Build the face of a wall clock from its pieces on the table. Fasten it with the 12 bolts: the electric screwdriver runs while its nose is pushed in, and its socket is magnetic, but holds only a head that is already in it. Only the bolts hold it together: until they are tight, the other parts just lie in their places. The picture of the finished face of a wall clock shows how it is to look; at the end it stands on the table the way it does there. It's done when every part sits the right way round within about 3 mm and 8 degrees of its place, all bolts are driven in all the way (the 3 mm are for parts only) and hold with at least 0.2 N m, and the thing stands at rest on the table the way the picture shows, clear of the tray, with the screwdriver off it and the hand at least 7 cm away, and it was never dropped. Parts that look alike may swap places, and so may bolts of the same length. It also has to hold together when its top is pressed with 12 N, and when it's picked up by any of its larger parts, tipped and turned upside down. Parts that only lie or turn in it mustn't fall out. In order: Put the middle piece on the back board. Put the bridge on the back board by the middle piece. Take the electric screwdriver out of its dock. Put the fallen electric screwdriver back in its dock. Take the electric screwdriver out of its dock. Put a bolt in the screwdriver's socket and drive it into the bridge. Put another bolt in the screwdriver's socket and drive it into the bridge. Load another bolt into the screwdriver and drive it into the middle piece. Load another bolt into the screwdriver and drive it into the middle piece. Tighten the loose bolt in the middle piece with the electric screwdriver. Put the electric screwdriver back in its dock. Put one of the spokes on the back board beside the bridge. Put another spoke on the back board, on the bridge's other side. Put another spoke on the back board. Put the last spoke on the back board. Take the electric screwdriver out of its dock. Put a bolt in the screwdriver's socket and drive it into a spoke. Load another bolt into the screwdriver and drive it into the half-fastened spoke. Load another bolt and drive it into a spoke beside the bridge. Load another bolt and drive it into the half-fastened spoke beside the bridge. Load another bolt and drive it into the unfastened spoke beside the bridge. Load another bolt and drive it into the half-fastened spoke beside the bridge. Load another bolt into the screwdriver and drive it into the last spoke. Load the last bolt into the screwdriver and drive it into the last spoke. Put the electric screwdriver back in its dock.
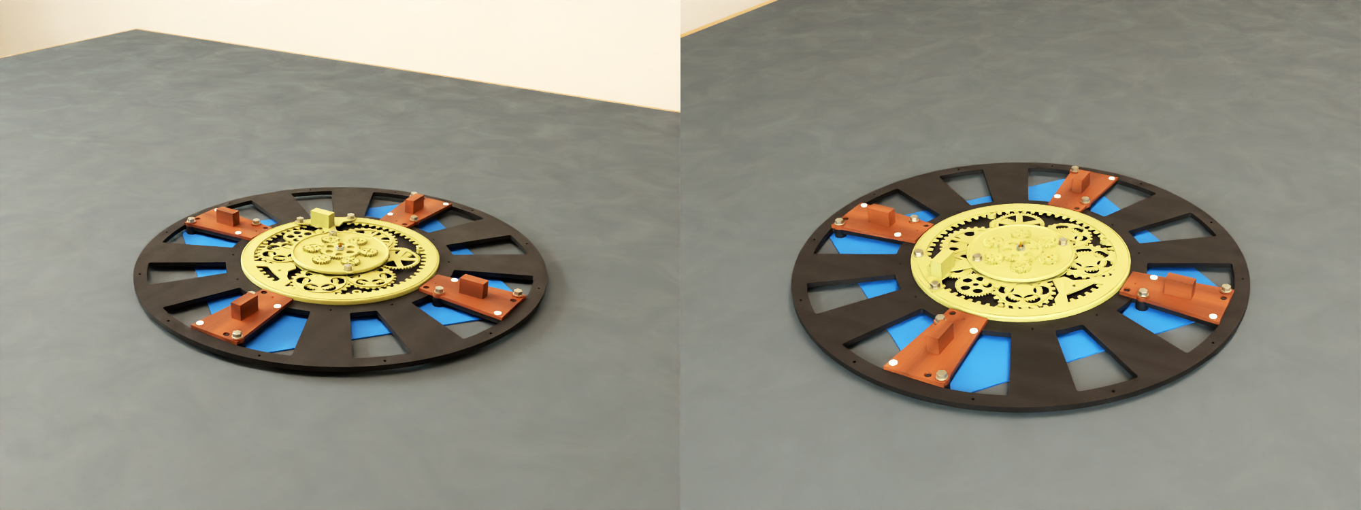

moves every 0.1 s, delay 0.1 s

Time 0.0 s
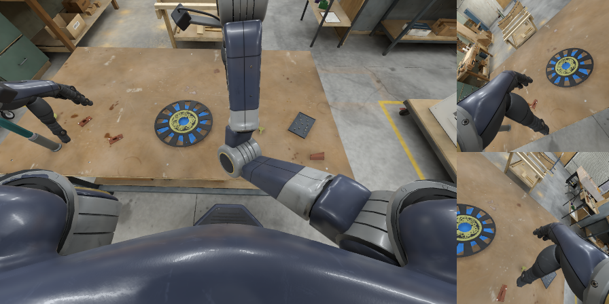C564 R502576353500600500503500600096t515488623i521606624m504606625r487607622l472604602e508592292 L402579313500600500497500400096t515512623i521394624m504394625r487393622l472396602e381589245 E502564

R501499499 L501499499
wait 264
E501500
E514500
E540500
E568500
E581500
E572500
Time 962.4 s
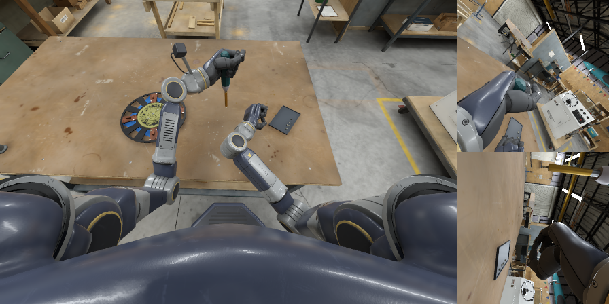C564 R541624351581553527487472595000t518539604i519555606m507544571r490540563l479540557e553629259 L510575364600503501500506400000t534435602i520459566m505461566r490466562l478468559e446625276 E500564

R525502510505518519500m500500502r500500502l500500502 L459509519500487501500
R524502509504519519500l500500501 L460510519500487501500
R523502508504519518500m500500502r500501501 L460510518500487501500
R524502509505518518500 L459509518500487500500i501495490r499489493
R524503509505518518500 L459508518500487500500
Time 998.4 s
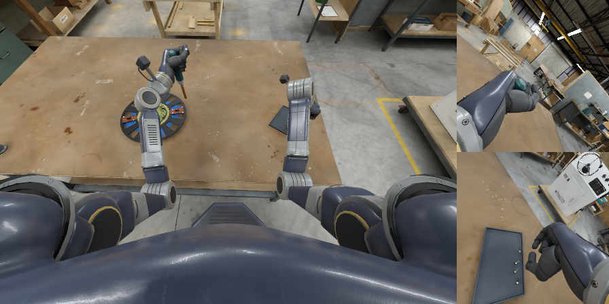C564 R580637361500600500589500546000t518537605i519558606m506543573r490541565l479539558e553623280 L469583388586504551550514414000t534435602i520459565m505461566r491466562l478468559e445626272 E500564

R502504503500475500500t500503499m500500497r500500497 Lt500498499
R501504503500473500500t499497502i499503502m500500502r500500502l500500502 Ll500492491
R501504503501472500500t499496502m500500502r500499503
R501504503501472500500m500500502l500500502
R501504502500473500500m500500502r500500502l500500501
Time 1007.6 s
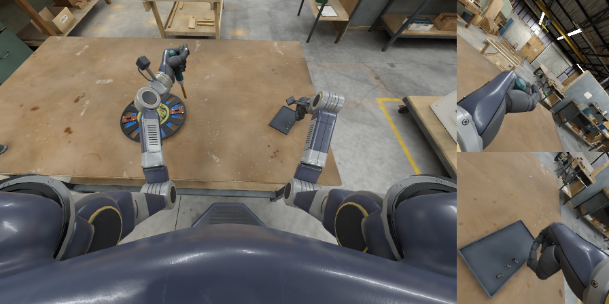C564 R580642366500600500520500598000t518541606i519553608m507545563r490543556l479542551e559625273 L469583388586504551550514414000t535435602i520459565m505461566r491466562l478468559e444626272 E500564

Lt499498498
hold
R497496498500499499500 L503498497500501501500
R494490497501497497500 L508496494499503501500m501494489
R487482495503495492500 L518493490499506500500
R478474492504492486500 L528490485499510500500
R472474488505489481500 L536487480498513500500m500494489
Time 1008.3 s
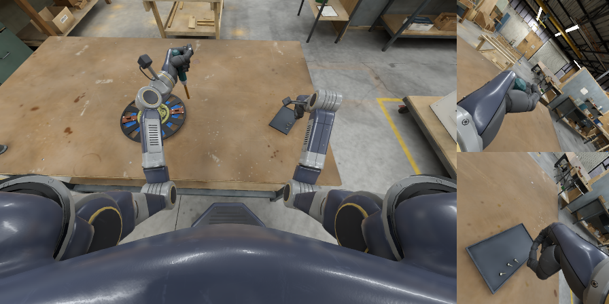C564 R574635365512599504512494599000t518541606i519553608m507545563r490543556l478542551e557626271 L476581384590504543542513410000t534435601i520459565m506461566r491466562l478468559e445626272 E500564

R472481485506487478500 L540486479498515500500
R473488484507486477500 L541486479499516501500
R474492483507486477500 L541486479499515501500
R474494482507486477500 L542486479498515500500
R473495482507487477500 L541486479498515500500
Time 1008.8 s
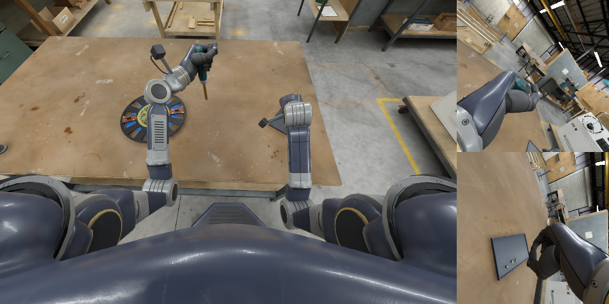C564 R562628358546586522484484597000t518541606i519553608m507545563r490543556l478542551e555629260 L497574373598504518518510402000t534435601i520459565m506461566r491466562l478468559e446625276 E500564

R471495481506487477500 L542487478498515501500m499494489
R469496480506486477500 L542487479498515501500t500498500
R467497480507486477500 L542486479499515500500l500492491
R466498479507486476500 L542486479499515500500
R466499480507487476500 L541489479499514501500
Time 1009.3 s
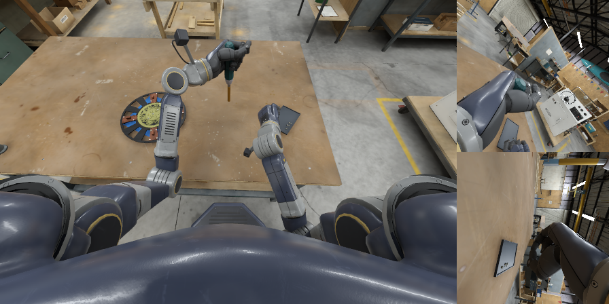C564 R546625349569556546453486587000t518541606i519553608m507545563r490543556l478542551e555630241 L520567361599504490489507401000t535435603i520459565m505461566r491466562l478468559e449621283 E500564

R467500483507487477500 L538495479499513501500t499498498
R468500491506488480500 L531503481499509500500
R471499503504492486500 L521513485499504500500
R475499514502495491500 L513515489
R479499521501497495500 L507511494
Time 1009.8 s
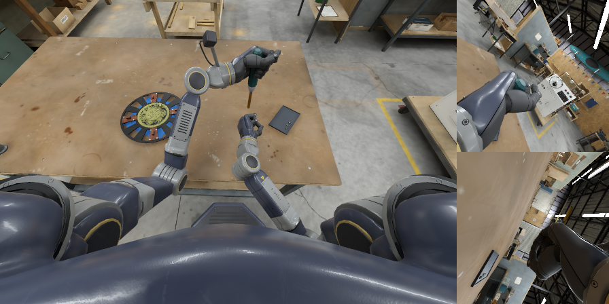C564 R529623346572525565433498574000t518541606i519553608m507545563r490543556l478542551e557629235 L537569351596503473473505404000t535435602i520459565m505461566r491466562l478468559e453620286 E500564

R484499520 L503506496501500501500
R490499514500499499500 Lm500494489
R495499507 L500499498
Lt499498498l500492492
hold
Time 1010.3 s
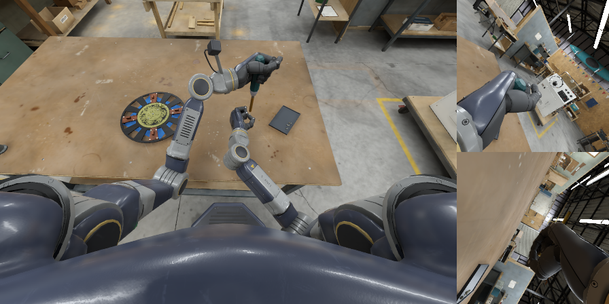C564 R523623354571521567432501573000t518541606i519553608m507545563r490543556l478542551e555630247 L538572349596504473473505404000t534434602i520459565m505461566r491466562l478468559e454621283 E500564

hold
R500499499
hold
Lt500499499
hold
Rt502514490
hold
hold
Lt499499500
Ll501492492
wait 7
Lt500498499
R500499500501498500500 Ll500492492
R500499500500496500500
R501498501500492500500
